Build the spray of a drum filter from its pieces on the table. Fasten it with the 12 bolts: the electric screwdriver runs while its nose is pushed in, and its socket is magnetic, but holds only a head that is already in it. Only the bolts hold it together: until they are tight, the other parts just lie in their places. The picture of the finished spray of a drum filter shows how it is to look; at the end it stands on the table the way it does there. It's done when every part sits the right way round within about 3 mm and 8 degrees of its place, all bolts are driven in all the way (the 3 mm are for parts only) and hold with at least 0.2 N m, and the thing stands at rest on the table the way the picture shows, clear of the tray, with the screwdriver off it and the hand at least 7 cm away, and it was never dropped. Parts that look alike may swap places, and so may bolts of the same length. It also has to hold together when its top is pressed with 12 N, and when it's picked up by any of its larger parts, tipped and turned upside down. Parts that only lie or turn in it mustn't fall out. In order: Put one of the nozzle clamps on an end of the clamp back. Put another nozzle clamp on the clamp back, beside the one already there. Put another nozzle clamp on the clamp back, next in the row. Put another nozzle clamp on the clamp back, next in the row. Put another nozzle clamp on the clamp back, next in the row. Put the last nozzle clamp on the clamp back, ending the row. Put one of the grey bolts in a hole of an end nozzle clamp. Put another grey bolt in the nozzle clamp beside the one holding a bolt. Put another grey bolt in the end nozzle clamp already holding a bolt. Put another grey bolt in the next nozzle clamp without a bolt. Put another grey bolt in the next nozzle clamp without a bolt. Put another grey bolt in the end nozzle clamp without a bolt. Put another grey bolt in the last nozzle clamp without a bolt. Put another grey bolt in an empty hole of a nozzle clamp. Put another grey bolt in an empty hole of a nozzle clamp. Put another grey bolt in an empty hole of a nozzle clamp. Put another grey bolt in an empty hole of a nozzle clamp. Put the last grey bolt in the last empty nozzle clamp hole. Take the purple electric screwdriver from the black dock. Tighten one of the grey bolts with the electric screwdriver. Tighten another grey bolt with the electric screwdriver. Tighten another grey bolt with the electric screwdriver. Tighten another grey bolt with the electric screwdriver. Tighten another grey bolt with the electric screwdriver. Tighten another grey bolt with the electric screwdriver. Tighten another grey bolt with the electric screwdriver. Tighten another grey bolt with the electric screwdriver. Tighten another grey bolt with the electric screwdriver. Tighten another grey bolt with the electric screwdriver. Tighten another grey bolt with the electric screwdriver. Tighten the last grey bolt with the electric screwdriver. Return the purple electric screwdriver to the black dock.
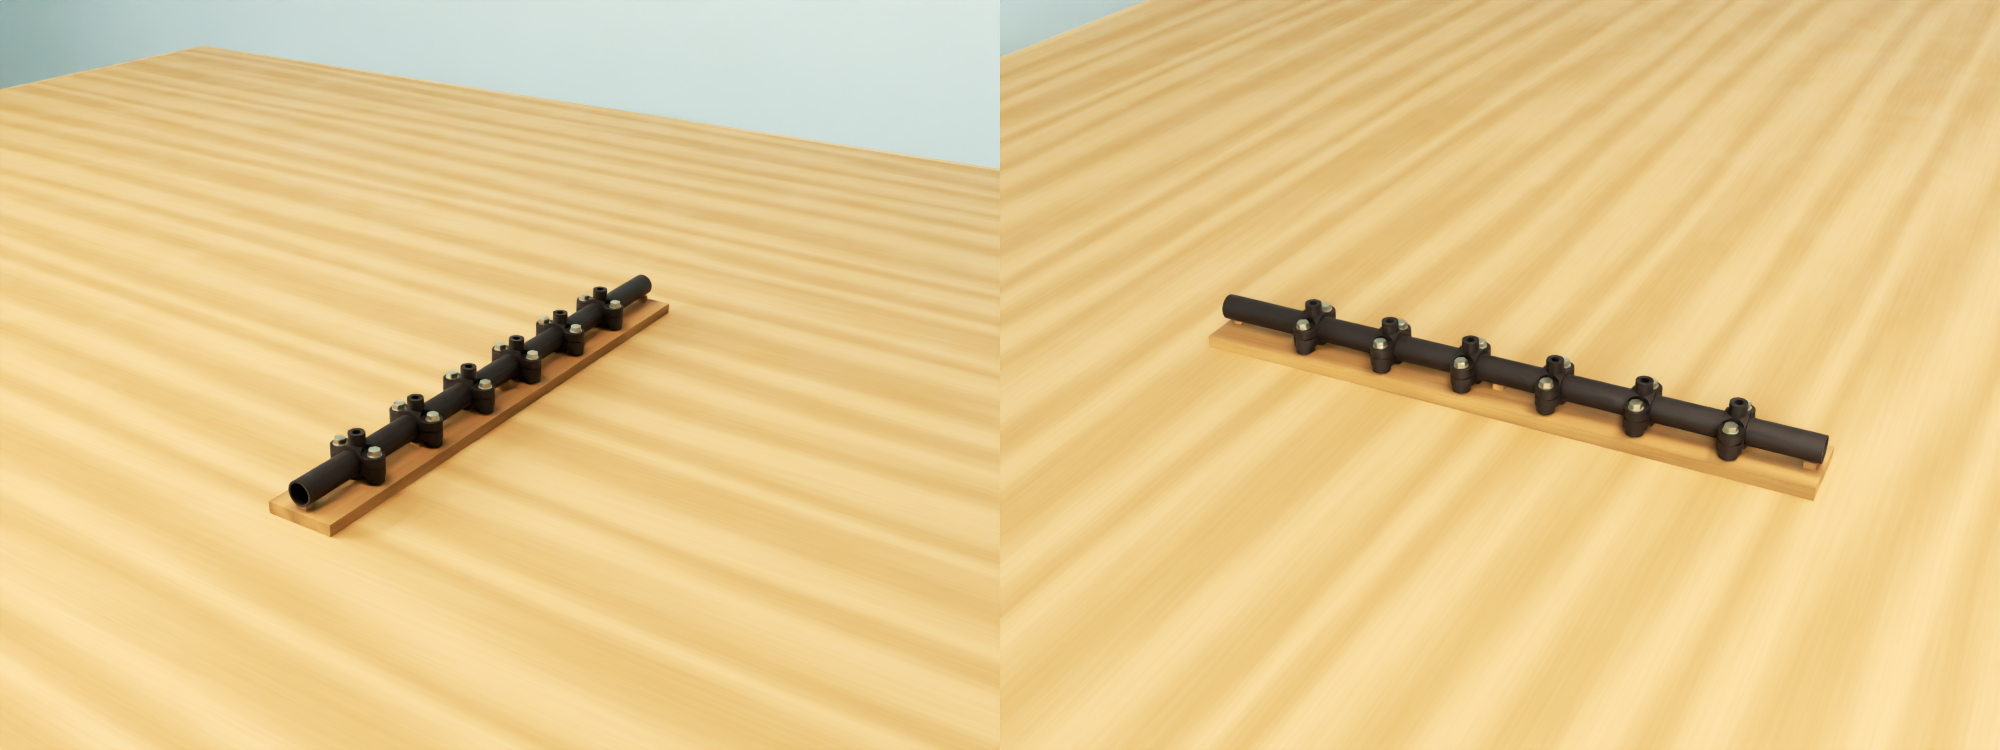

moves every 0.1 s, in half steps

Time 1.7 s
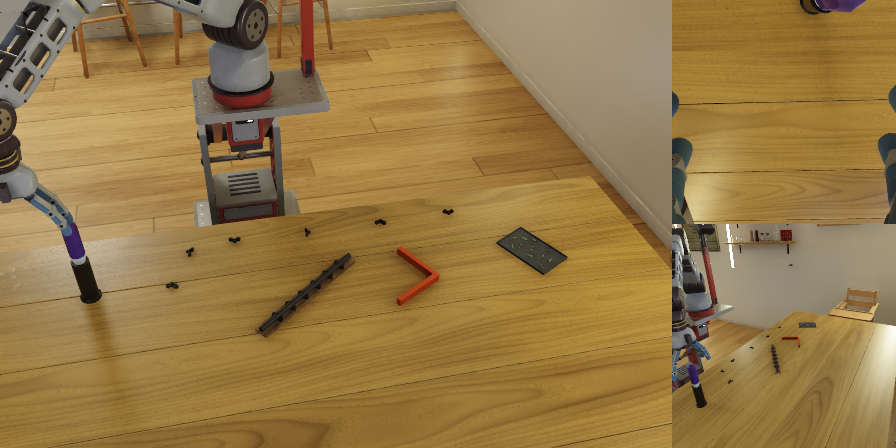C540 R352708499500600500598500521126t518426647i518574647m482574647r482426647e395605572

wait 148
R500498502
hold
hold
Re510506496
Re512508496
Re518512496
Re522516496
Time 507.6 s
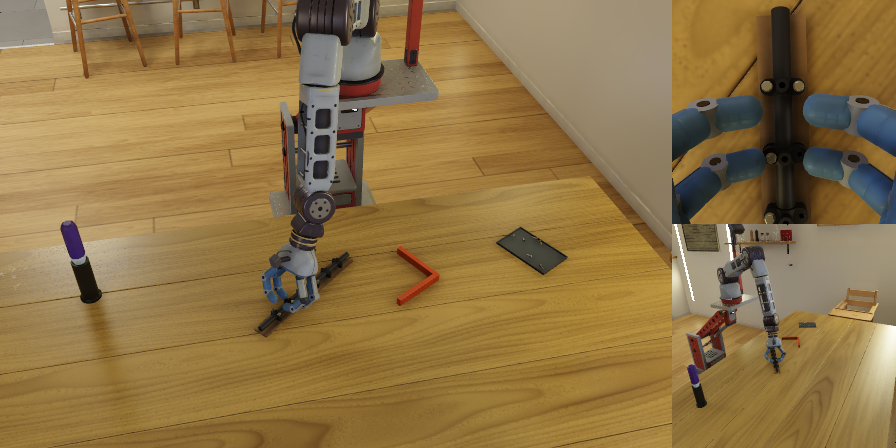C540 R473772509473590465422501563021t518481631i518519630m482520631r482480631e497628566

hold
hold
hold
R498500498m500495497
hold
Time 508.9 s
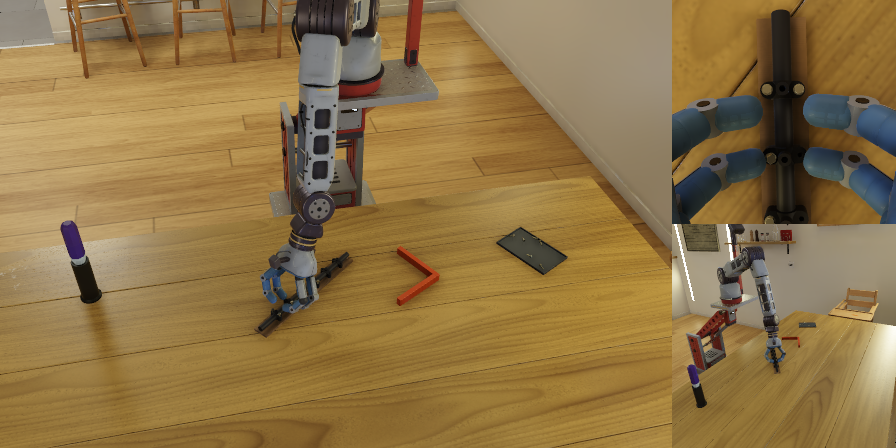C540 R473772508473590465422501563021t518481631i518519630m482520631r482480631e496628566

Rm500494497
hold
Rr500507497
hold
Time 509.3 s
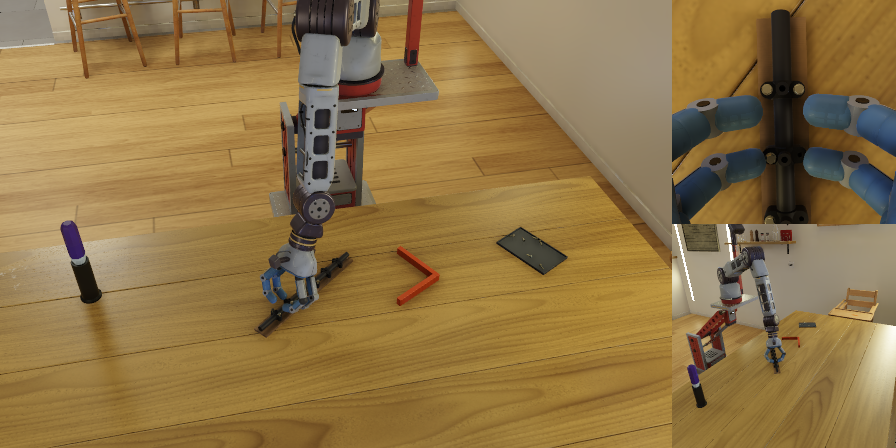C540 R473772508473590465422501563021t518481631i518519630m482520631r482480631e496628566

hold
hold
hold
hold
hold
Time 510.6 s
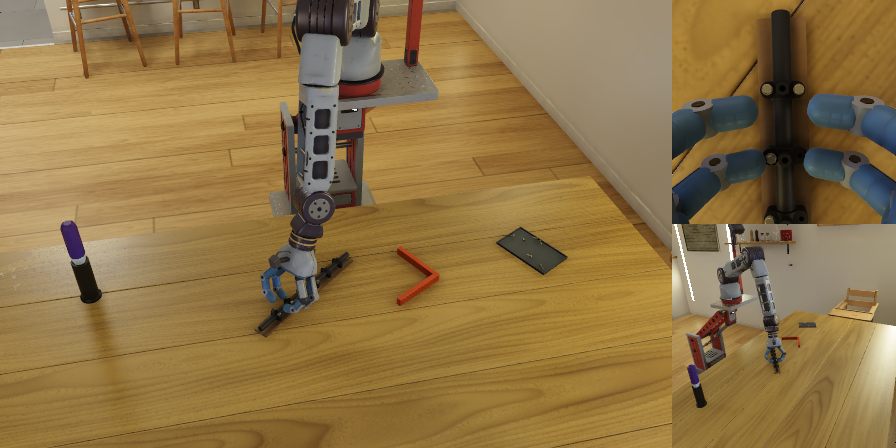C540 R473772508473590465422501563027t518478631i518521631m482520630r482480630e496628566

hold
Rt500498500i500503500m500501499r500499499
Rm500502500r500498500
Rt500498500m500503500r500497500
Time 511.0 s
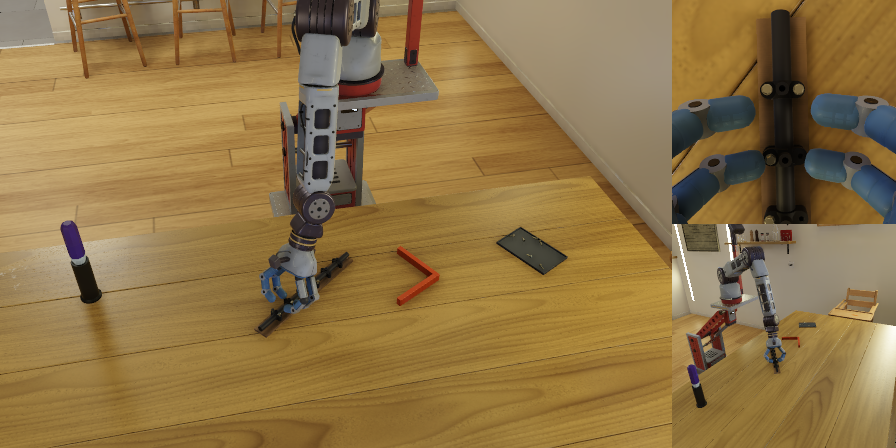C540 R473772508473590465422501563031t518476631i518524631m482521629r482480629e496628566

Rm500503501r500496501
Rm500503501r500497501
Rm500502501r500498501
Rt500497500i500503500m500504501r500496501
hold
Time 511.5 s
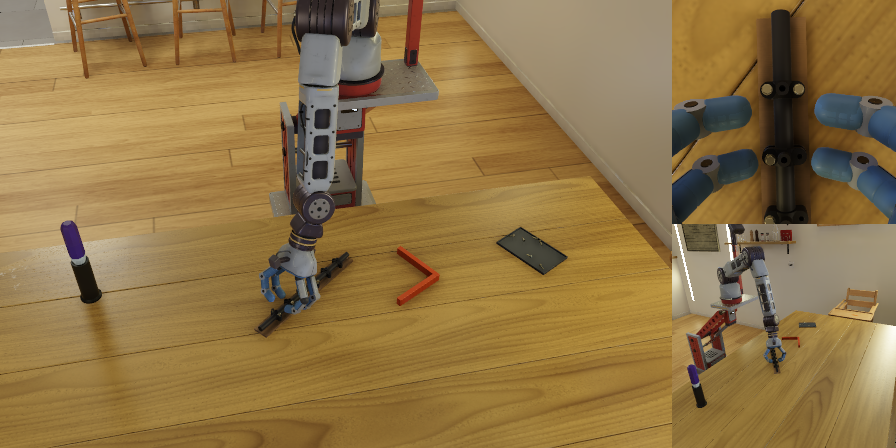C540 R473772508473590465422501563036t518474631i518526631m482525630r482475630e496628566

hold
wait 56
Rt500504500i500498500m500499500r500501500
R500496500t500507500i500495500m500495500r500505500
R500488500500500502500i500495500
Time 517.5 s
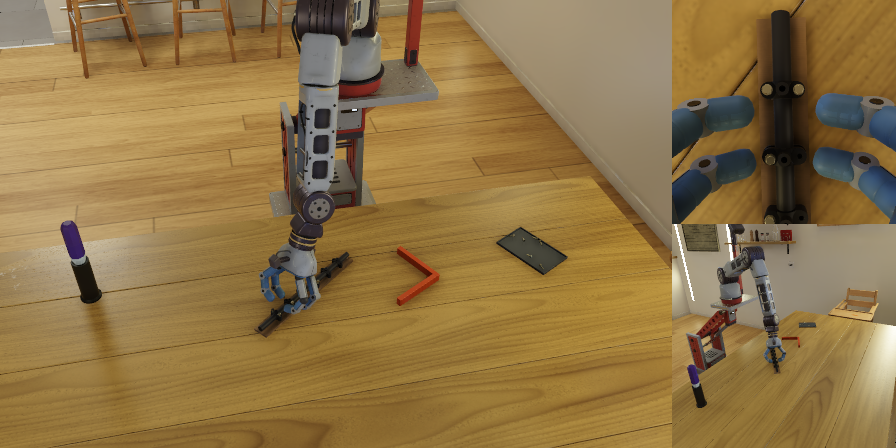C540 R473771508473590465422501563031t518478631i518525631m482525631r482475630e496628566

R498478500500506506500t500503500i500495500m500495500r500505500
R498472502498512510500t500501500i500495500m500495500r500505500
R492470506496526514500t500501500
R486470512496538516500t500499500i500499500m500499500r500500501
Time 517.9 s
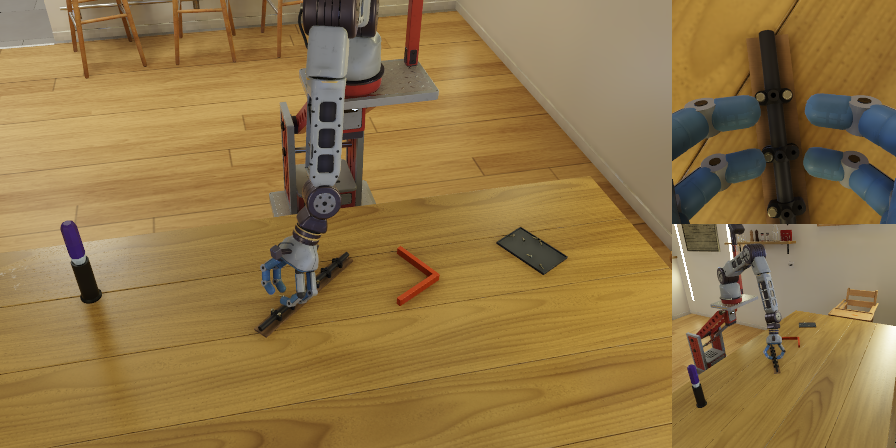C540 R471766509462587467431497572023t518480631i518519631m482519631r482481630e500625567

R482478520498552516500t500501499i500496498m500496498r500504498
R482486526500562514500t500504497i500491496m500491496r500509496
R483496530500568506500t500506497i500489495m500490495r500511495
R485502530500570496500t500500501i500503502m500503502r500497502
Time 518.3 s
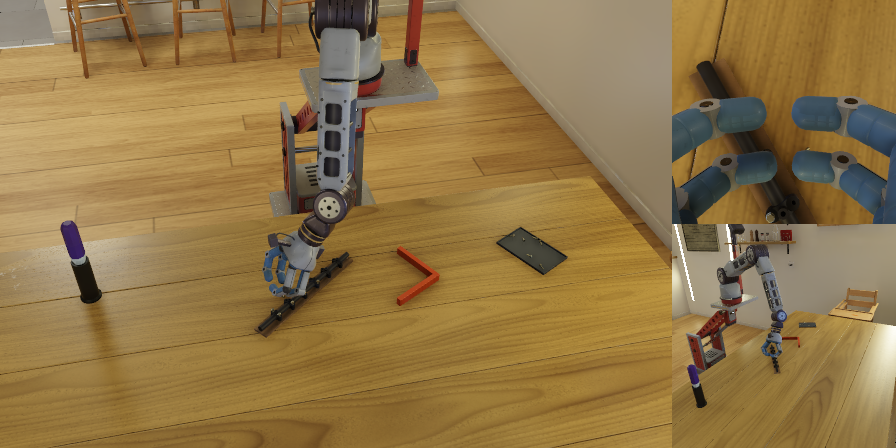C540 R467763515447584486467494594011t518484628i518511627m482511627r482489627e505626566

R485504528498568486500
R488506526494568480500
R490510524492566474500i500503501r500497501
R490514522491564472500
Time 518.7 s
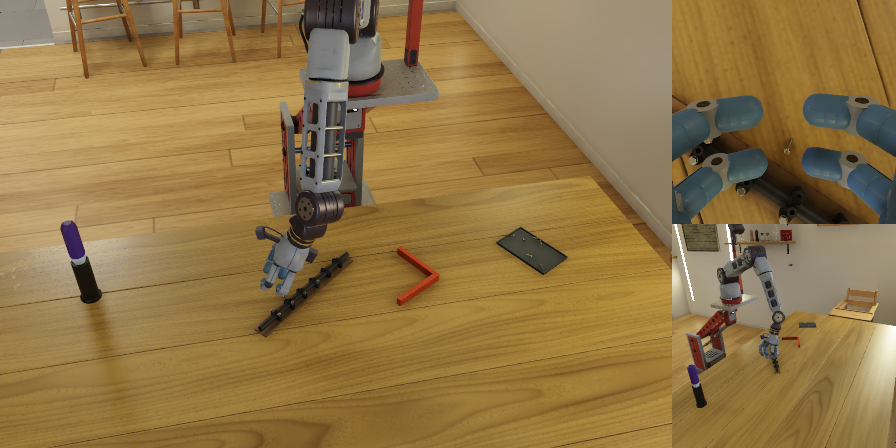C540 R465765521458591506512499599021t518481630i518519631m482519631r482481631e500627566

R490520520491558470500
R492522518491554472500
R494524514490544476500
R496522510492532484500
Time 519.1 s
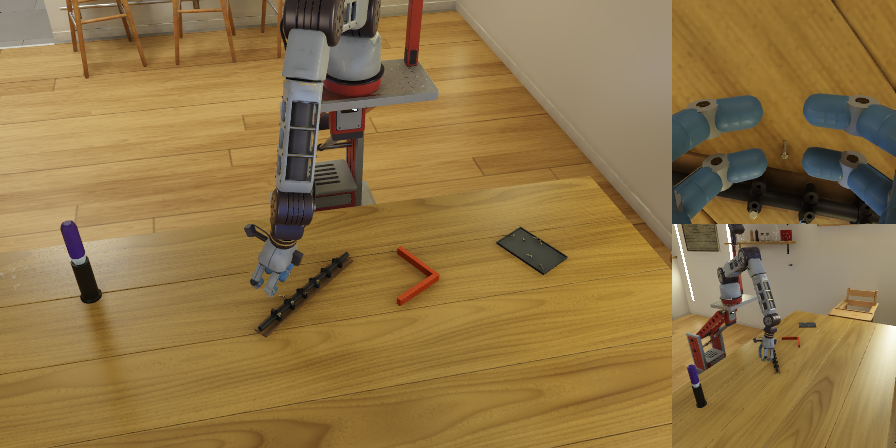C540 R465770524478597510545501589021t518481630i518519631m482519631r482481631e491629567

R498520506494518490500
R500516502
R500508500500502498500
R500504500
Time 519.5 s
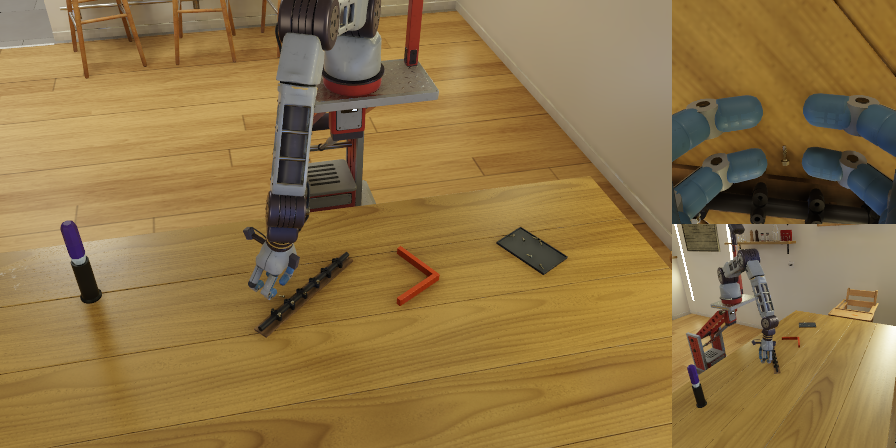C540 R465772525482598510550500586021t518481630i518519631m482519631r482481631e489631567

hold
hold
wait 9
R500502498t500503500i500497500m500497500r500503500
R502504496i500497499m500497499r500503499
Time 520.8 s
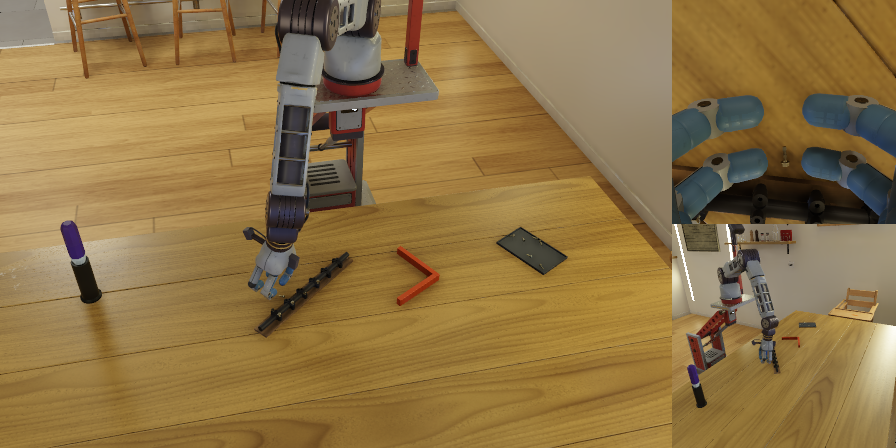C540 R465773525482598510550500586019t518482630i518518631m482518631r482482631e488631567

R506508496t500506498i500493497m500492497r500507497
R508510496t500507497i500490495m500489495r500510495
R508510496t500499501i500501501m500501501r500499501
R506508494t500497502
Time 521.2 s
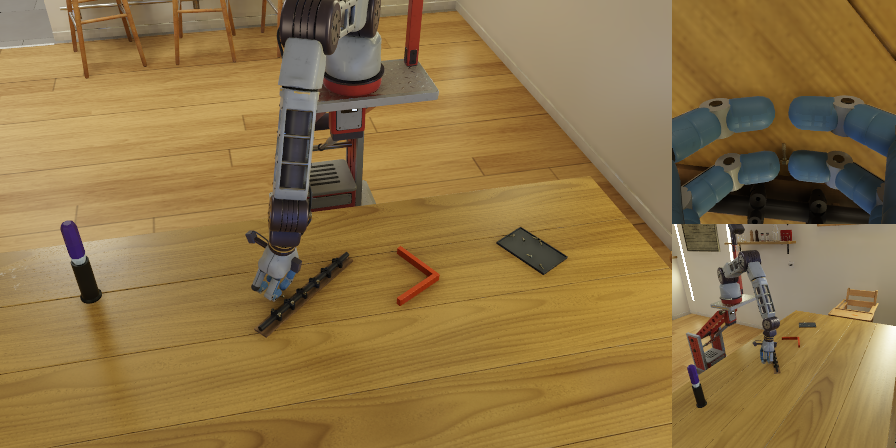C540 R466775524482598510550500586010t518486630i518512629m482512629r482488629e489633566

R506508496r500495503
R504508498i500502501
R502508500
R500508500
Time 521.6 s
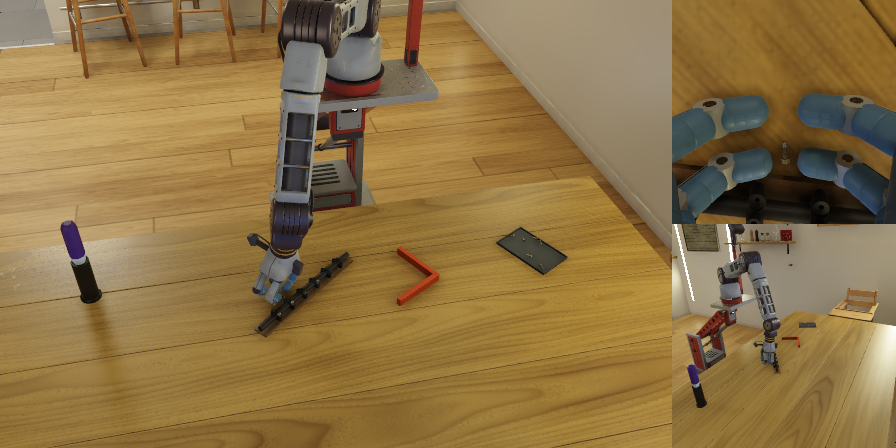C540 R467776524482598510550500586015t518484631i518516630m482516631r482484630e490634565

R500506500
R500504500
R500504500
R500504500
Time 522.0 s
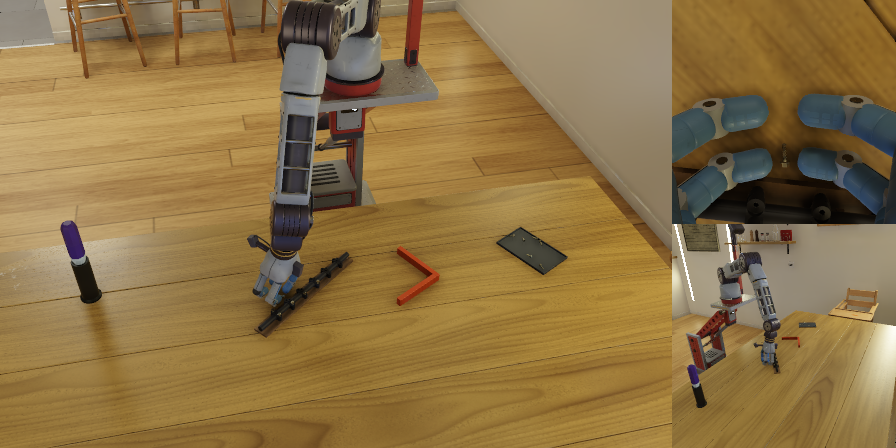C540 R467777524482598510550500586015t518484631i518516630m482516631r482484630e490635565

R500504500
hold
R500502500
R500502500
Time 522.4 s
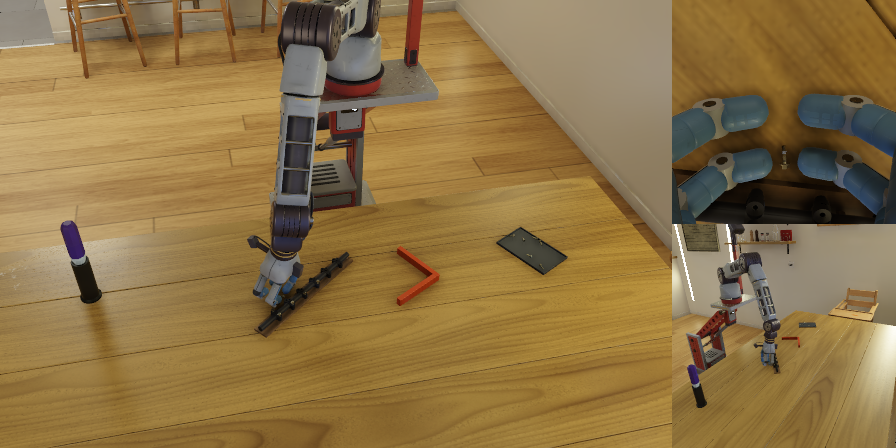C540 R467778524482598510550500586015t518484631i518516630m482516631r482484630e490635565

R500504500
R500504500
R500504500
R500500500
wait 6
Rt500504500i500497500m500497500r500503500
Rt500506500i500495500m500495500r500505500
